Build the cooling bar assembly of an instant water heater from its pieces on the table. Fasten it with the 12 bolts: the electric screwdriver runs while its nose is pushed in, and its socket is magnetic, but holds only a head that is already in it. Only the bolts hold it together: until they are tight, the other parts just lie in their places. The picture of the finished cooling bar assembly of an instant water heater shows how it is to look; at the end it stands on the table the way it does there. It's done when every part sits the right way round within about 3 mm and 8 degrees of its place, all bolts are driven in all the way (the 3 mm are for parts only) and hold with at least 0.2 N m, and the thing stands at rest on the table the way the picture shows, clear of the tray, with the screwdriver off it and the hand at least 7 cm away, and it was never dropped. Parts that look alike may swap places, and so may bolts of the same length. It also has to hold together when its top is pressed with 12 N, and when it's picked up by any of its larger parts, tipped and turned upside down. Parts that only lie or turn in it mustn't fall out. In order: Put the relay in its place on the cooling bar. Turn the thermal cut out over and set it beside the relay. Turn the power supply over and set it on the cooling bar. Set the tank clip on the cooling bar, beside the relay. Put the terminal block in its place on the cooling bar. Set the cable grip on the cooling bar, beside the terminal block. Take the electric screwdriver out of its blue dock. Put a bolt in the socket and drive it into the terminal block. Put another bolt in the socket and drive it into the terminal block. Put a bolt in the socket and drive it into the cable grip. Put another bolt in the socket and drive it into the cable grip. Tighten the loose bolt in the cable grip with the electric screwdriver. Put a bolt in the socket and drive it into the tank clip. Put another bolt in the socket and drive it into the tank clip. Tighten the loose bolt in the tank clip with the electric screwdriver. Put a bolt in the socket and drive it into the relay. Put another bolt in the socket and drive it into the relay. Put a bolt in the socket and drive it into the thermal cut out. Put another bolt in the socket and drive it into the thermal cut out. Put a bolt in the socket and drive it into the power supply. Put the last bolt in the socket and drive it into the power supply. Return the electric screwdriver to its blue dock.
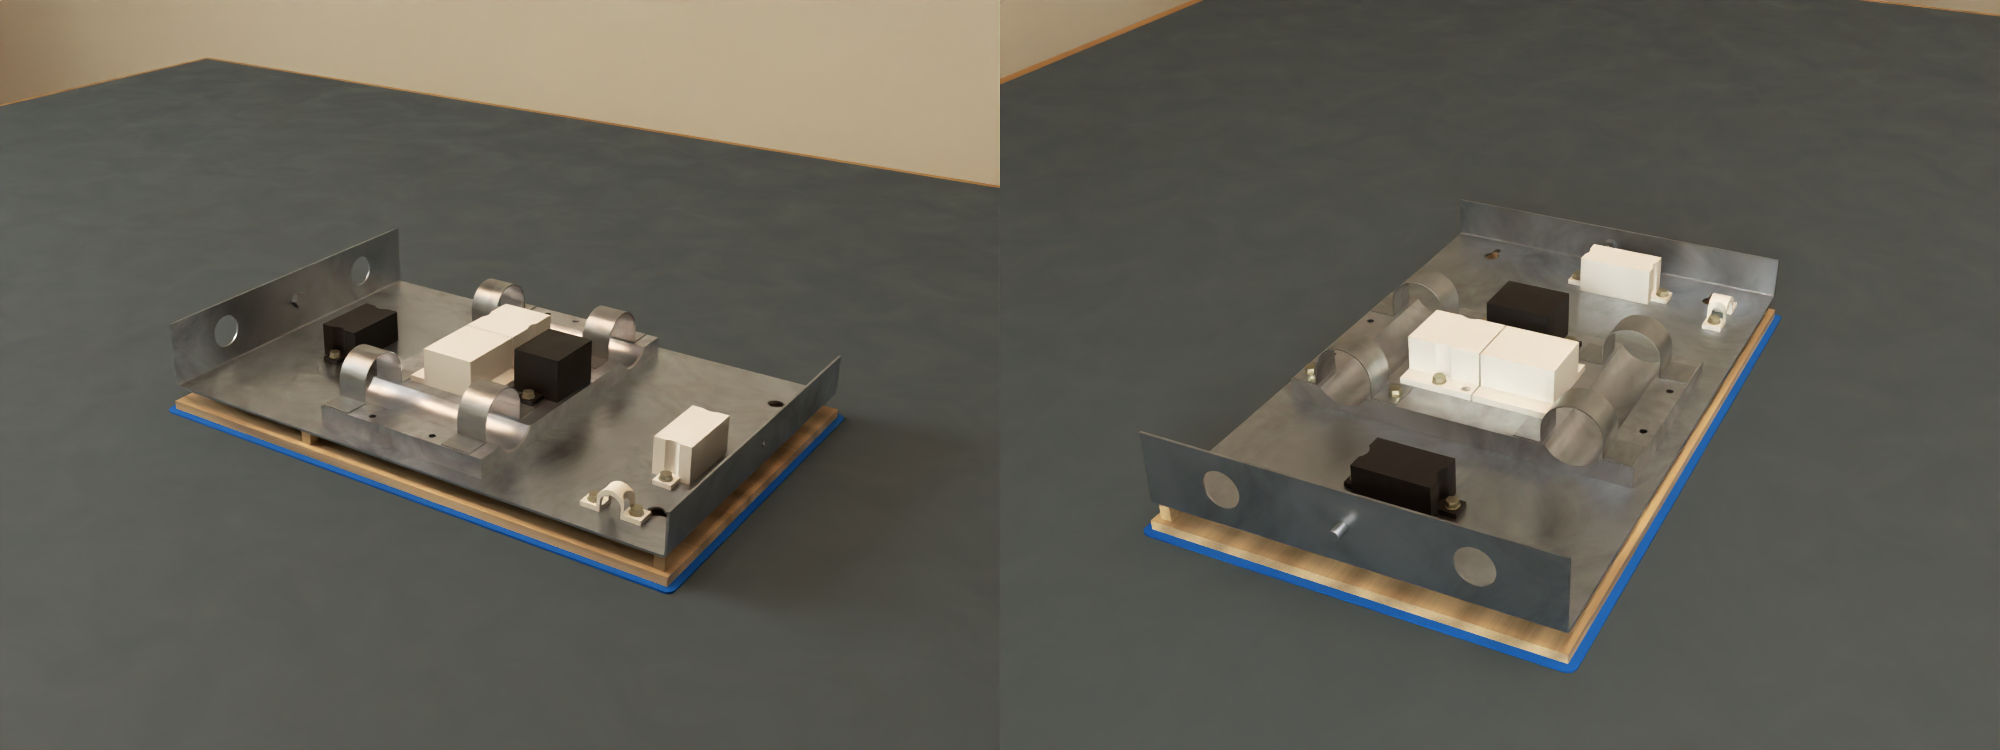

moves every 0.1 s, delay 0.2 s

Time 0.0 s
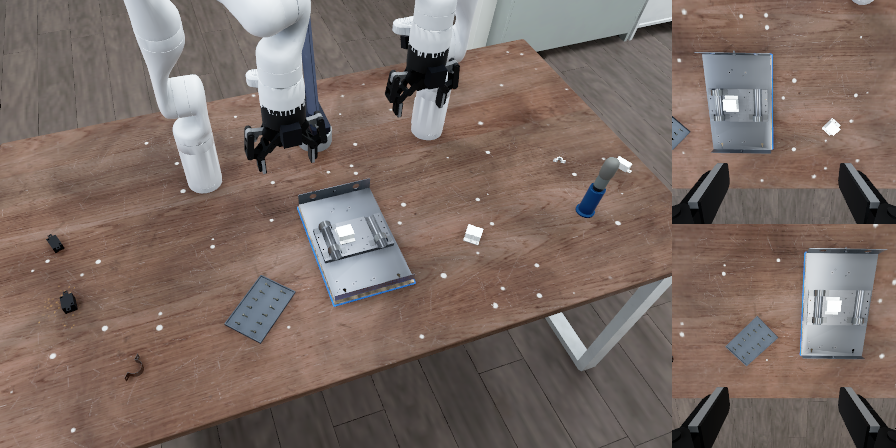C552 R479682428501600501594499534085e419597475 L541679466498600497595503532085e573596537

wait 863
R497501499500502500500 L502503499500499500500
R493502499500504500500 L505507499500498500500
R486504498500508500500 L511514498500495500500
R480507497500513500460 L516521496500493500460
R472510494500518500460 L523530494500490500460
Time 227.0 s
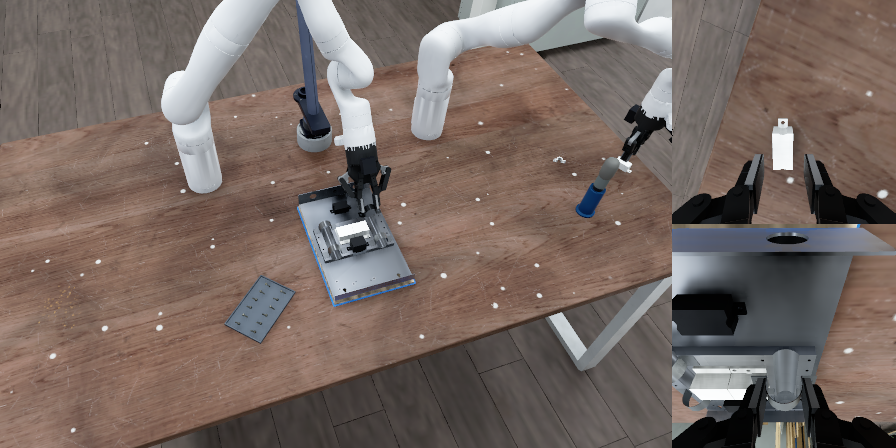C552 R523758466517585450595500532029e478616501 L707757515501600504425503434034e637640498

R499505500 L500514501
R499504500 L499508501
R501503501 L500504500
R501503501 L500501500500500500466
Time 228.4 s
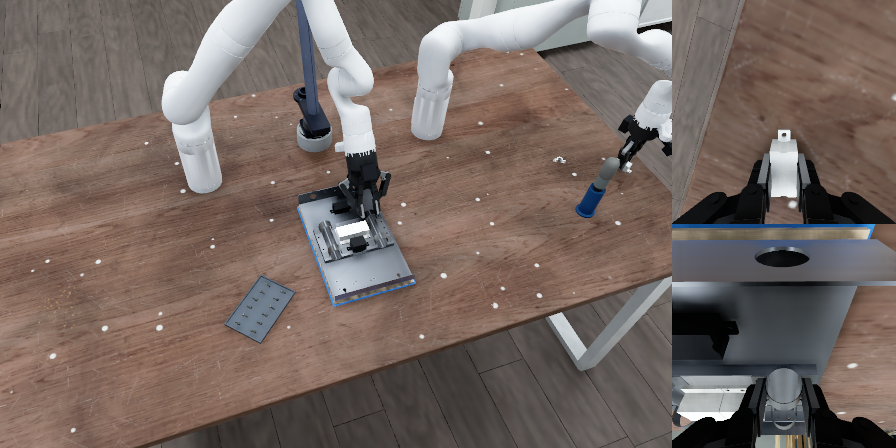C552 R523763466517585450595500532029e482619504 L706766515501600504425503434019e640644497

L500488500
L499490500
L500494500
hold
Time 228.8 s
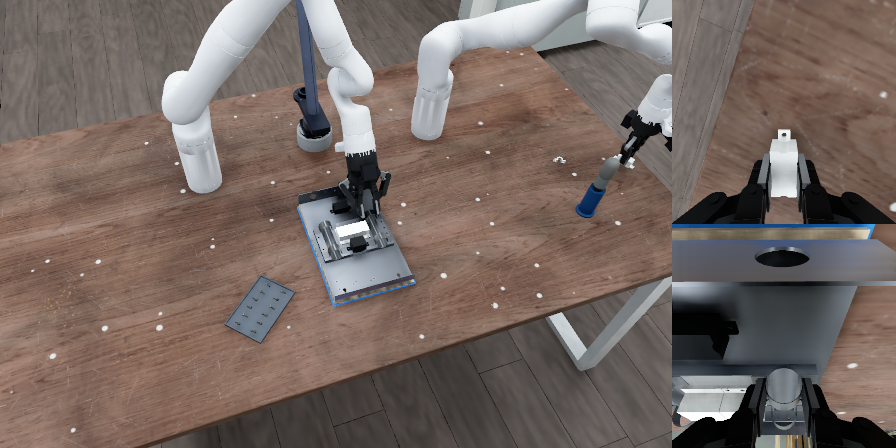C552 R523763466517585450595500532029e482619504 L706761515501600504425503434019e639642497

L500500500
hold
hold
hold
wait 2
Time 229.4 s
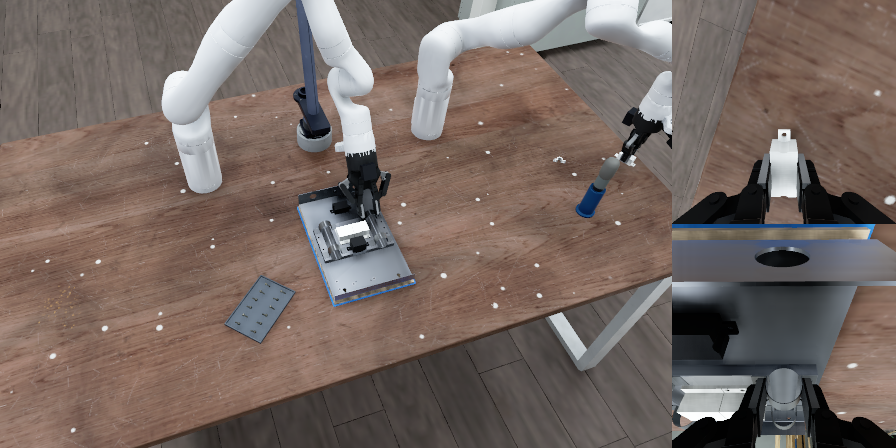C552 R524763466517585450595500532029e482619504 L706760515501600504425503434019e638641498

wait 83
R499502500500500500515
R499502500500500500507 L497497500500501500500
L492493499500503500500
R500501500 L484487497500505499500
L477483496500507500500
R500498501 L469478496500510500500e471473499
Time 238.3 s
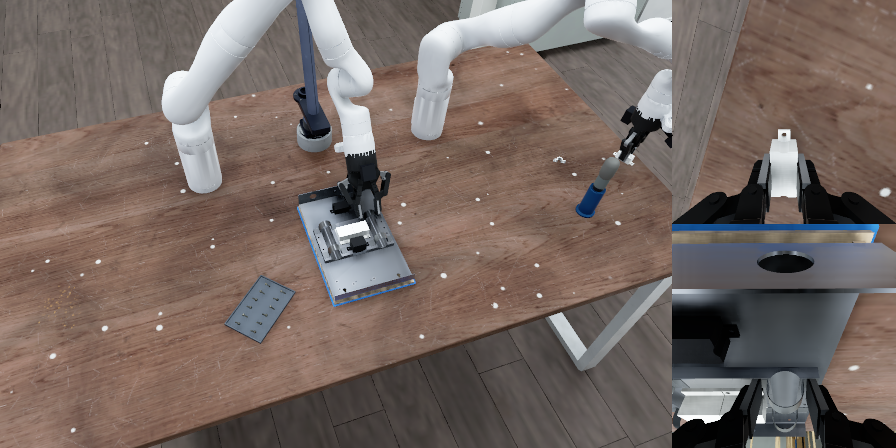C552 R523764466517585450595500532036e482620504 L704758515501600504423503436019e637639498

R500496500 L461476495500512500500
R500493500 L454475492500514500500
R500490499 L451476490501514500500
R500486500 L449479486501514500500e453470505
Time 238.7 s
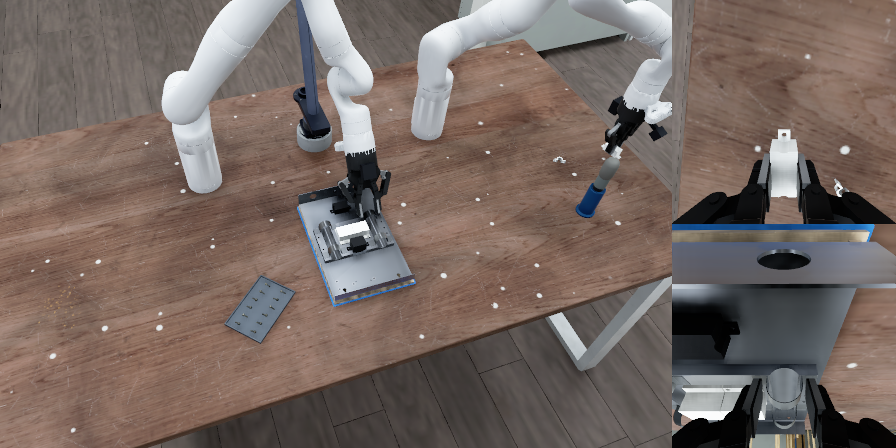C552 R523762466517585450595500532037e481619504 L690749513502600503414504448019e625628498

R500483498 L447483484501514501500
R498480492502500501500 L446486483501515501500
R495478484503500501500 L447489482501515500500e456478512
R491477477504500501500 L448492482500514500500
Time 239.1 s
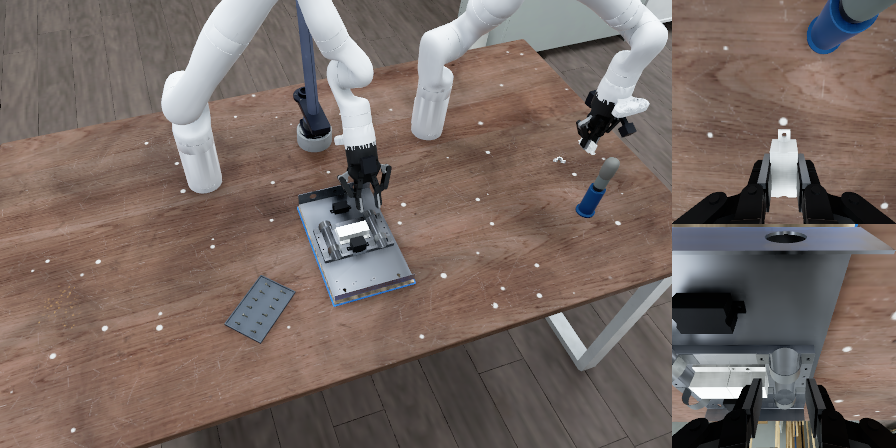C552 R523756465517585450594500533037e477615502 L668740506503600503405504468019e605614502

R488477472505500502523e469484463 L449493482500514501500
R486478470506500502500e466485455 L453494482500513501500
R483480471507500502500e464488456 L458497482500511500500
R480482472507501502500e463490461 L461498483500511500500
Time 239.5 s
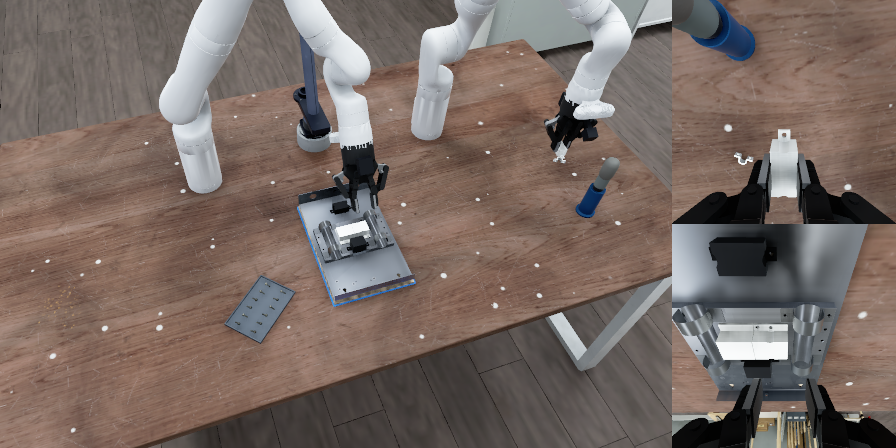C552 R519746456516588456594500533037e466608490 L645737498503600502401504488019e587605509

R478483472506501502500e463493465 L462498483500511500500
R477484473506500503500e463495468 L464498483500510500500
R476485474507500503500e463496471 L465499483500510501500
R475486476507500502500e463497475 L466500482500510500500
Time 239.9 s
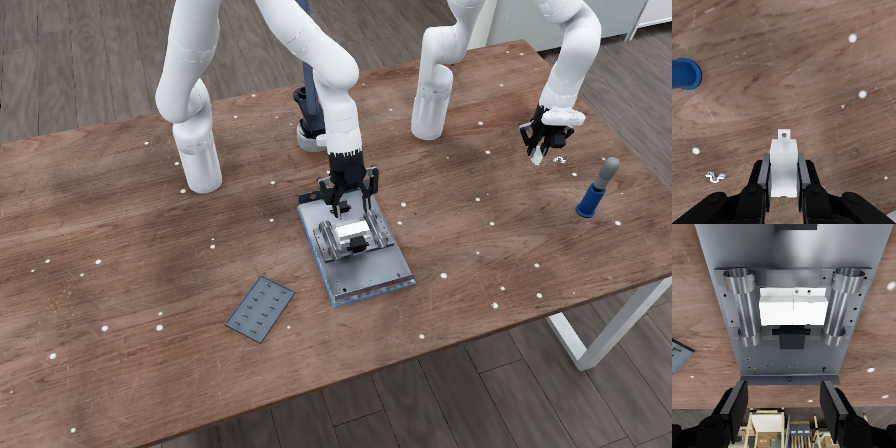C552 R510738445513592463595500533060e450604474 L629736491504600501400504504019e576601515

R474487477506500502500 L466502482500510500500
R472487478506500502500 L466502482500510500500
R470487479507501502500 L466502481500511500500e485500501
R467488479507501502500 L465502480500511500500
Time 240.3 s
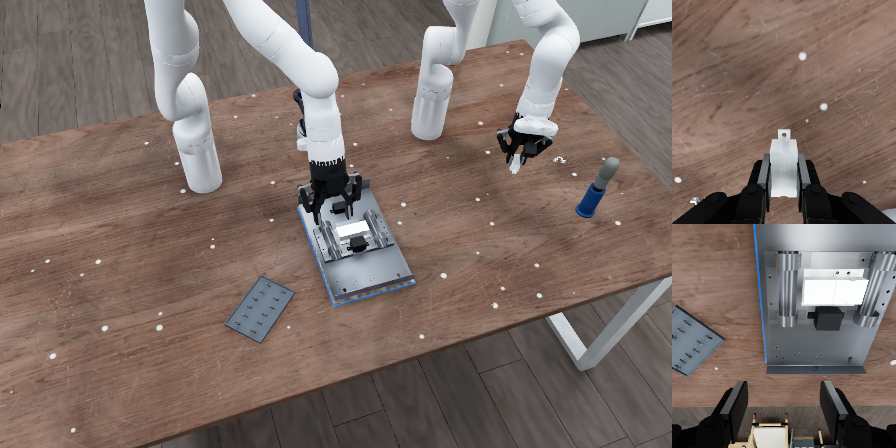C552 R500732435511595471594500533060e435602465 L614736484504600501402504519019e570600519

R465488481507500503500 L463503479500511500500
R462488483507500503500 L461503478499512501500
R459487484507500503500 L459505477499512501500
R454489486508501503500 L458506474499513500500
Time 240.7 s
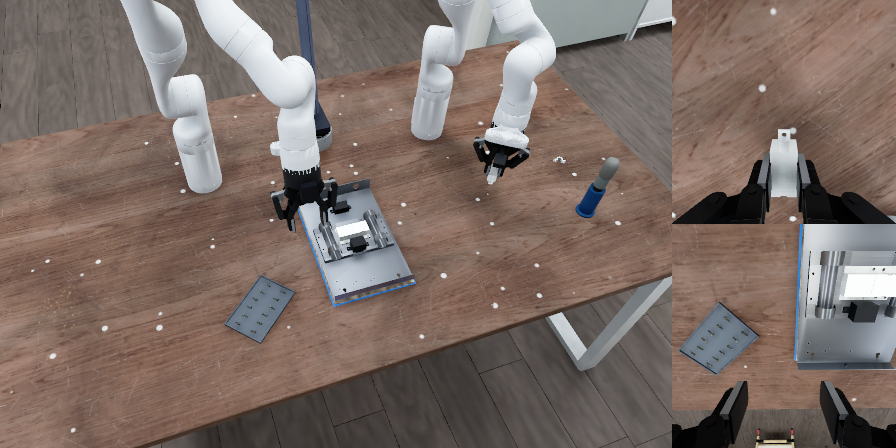C552 R485726427507598481594499533060e422600465 L598737475505600501406504535019e564600519

R451491490509501503500 L455507472500514500500e478508486
R451492495508500503500 L453508471500514500500
R454492499508500503500 L453509470500514500500
R460494502507500502500 L453510468500514500500
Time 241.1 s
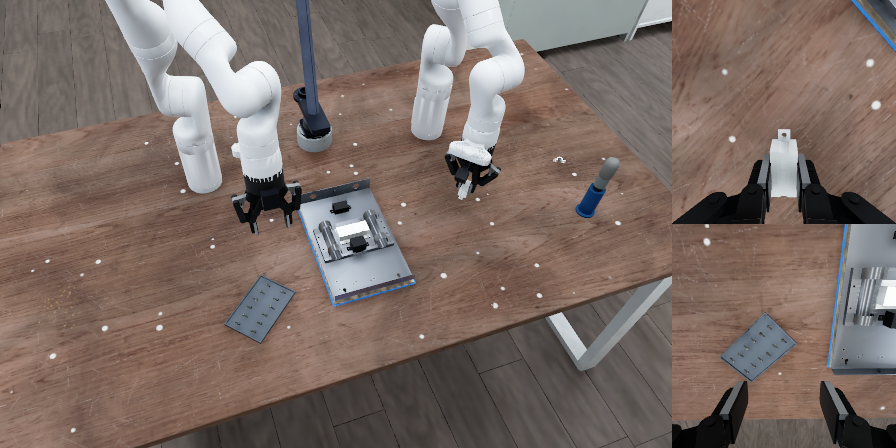C552 R466721423504600491595499533060e411599468 L579740464505600500415504552019e556602515

R469495502505501502500 L454511467500515501500
R478497503504501502500 L454512468499515501500
R487498502 L455511468499514501500
R494500501 L455510467499514500500e476519481
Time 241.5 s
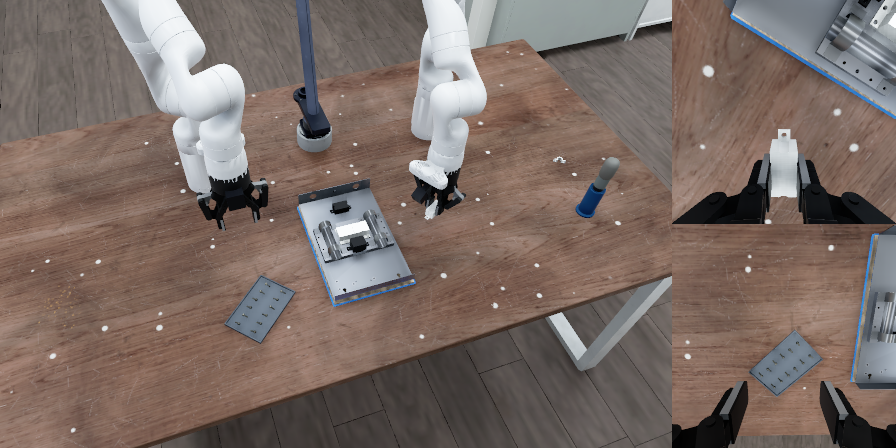C552 R451718424501600499595499532060e405598473 L559745450505600499428504569019e547608507

L457509464500515500500
L458511464500515500500
R500500500 L461512463500514500500
L463513463500514501500
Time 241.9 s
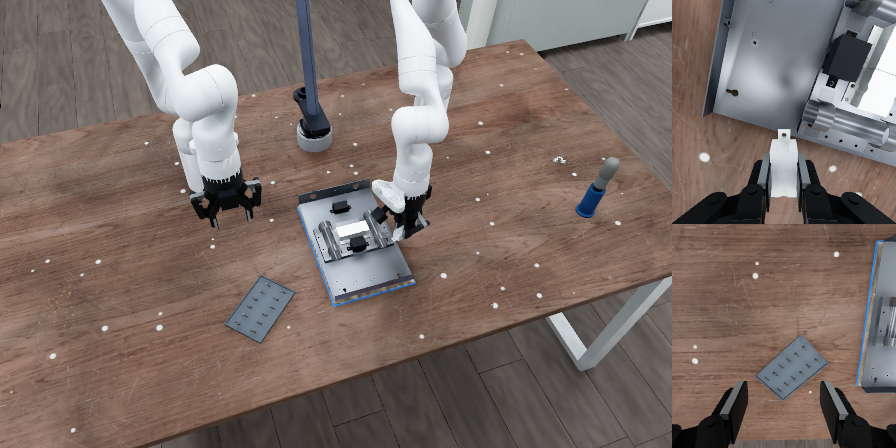C552 R448718424501600501595499532060e405598474 L539749436505600498444504583019e537615498

L467511463499513501500e485527477
L474510468499511500500
L479508475499508500500
L487505483500506500500
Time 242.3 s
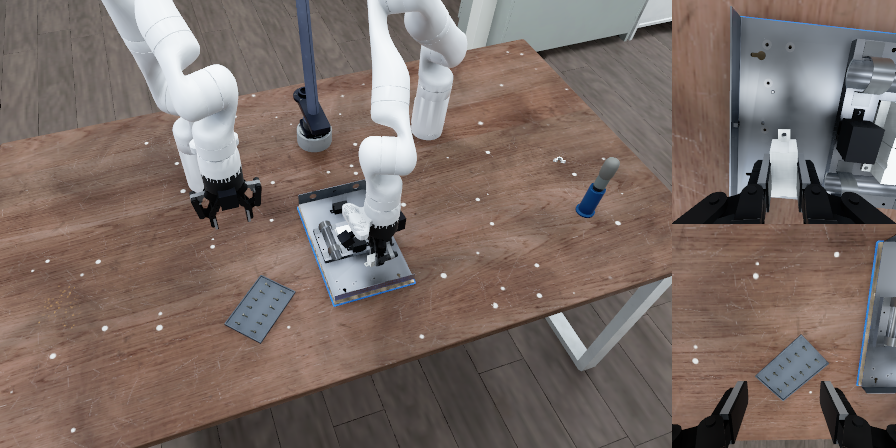C552 R448718424501600501595499532060e405598474 L524754421504600497461504592019e530626488

L493503489
hold
L499500498499501501500
hold
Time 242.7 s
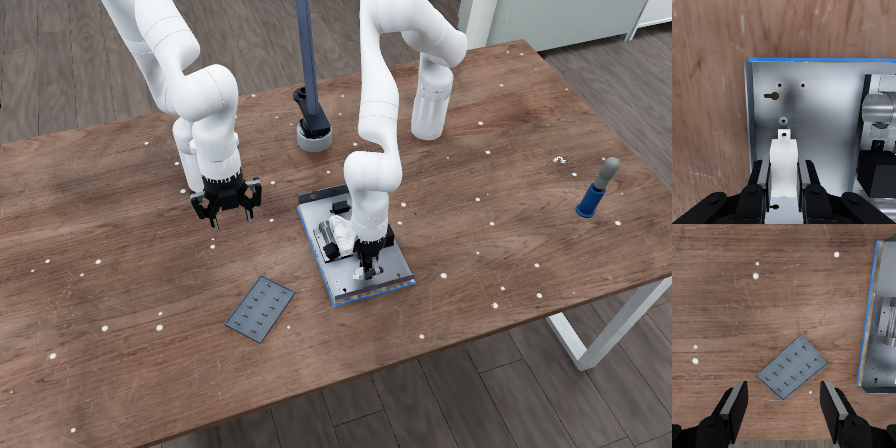C552 R448718424501600501595499532060e405598474 L518756414504600497468504595019e527633483

L501499500500500500500
hold
L500500500
hold
